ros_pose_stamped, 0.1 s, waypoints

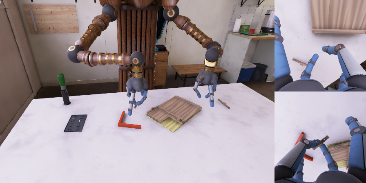R 613 -133 74, -2 0 -100, 50 86 -1, 3, tips 0 -11 179, 115 0 177, 0 11 179, -116 0 177. L 602 330 73, 1 1 -100, -20 -98 -1, 26, tips 0 23 179, 146 0 157, 0 -23 179, -143 0 160. Base. Camera 1467 -302 629, -86 17 -48, 19 98 1
right_pose: {position: {x: 0.6126, y: -0.1328, z: 0.0738}, orientation: {x: -0.262, y: -0.965, z: 0.001, w: 0.008}}
right_gripper: {position: 0.0029}
right_thumb: {thumb_x: 0.0000, thumb_y: -0.0113, thumb_z: 0.1786}
right_index: {index_x: 0.1150, index_y: -0.0001, index_z: 0.1767}
right_middle: {middle_x: 0.0001, middle_y: 0.0112, middle_z: 0.1787}
right_ring: {ring_x: -0.1159, ring_y: -0.0001, ring_z: 0.1771}
left_pose: {position: {x: 0.6024, y: 0.3299, z: 0.0728}, orientation: {x: -0.995, y: 0.102, z: -0.005, w: 0.004}}
left_gripper: {position: 0.0256}
left_thumb: {thumb_x: 0.0000, thumb_y: 0.0227, thumb_z: 0.1788}
left_index: {index_x: 0.1458, index_y: 0.0004, index_z: 0.1574}
left_middle: {middle_x: 0.0001, middle_y: -0.0225, middle_z: 0.1790}
left_ring: {ring_x: -0.1432, ring_y: 0.0001, ring_z: 0.1601}
base: {forward: 0.0000, left: 0.0000, turn_left: 0.000}

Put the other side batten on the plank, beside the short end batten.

right_pose: {position: {x: 0.6383, y: -0.0903, z: 0.0741}, orientation: {x: -0.349, y: -0.937, z: -0.003, w: 0.004}}
right_gripper: {position: 0.0000}
right_thumb: {thumb_x: 0.0000, thumb_y: -0.0038, thumb_z: 0.1742}
right_index: {index_x: 0.1151, index_y: -0.0001, index_z: 0.1767}
right_middle: {middle_x: 0.0001, middle_y: -0.0004, middle_z: 0.1716}
right_ring: {ring_x: -0.1161, ring_y: -0.0001, ring_z: 0.1770}
left_pose: {position: {x: 0.6005, y: 0.3819, z: 0.0718}, orientation: {x: -0.999, y: 0.045, z: 0.000, w: 0.005}}
left_gripper: {position: 0.0254}
left_thumb: {thumb_x: 0.0000, thumb_y: 0.0227, thumb_z: 0.1789}
left_index: {index_x: 0.1453, index_y: 0.0004, index_z: 0.1579}
left_middle: {middle_x: 0.0000, middle_y: -0.0214, middle_z: 0.1782}
left_ring: {ring_x: -0.1473, ring_y: 0.0001, ring_z: 0.1561}
base: {forward: 0.0008, left: 0.0000, turn_left: 0.000}
